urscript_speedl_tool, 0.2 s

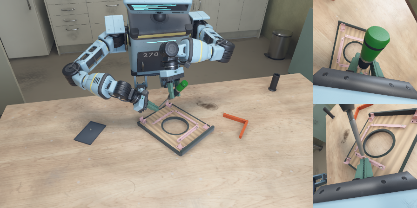R -11 781 997, 75 65 14, -7 30 -95, 2. L 79 662 948, 14 90 -41, -72 -19 -67, 31. Base. Camera 876, -1 60 80, 100 1 0

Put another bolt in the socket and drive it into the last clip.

speedl(in_tool([0.002, 0.000, -0.001, 0.00, 0.00, 0.00]), a=5) # right
rq_move(255) # right
speedl(in_tool([-0.022, 0.001, 0.009, -0.03, 0.01, 0.00]), a=5) # left
rq_move(255) # left
set_base([0.000, 0.000, 0.00])
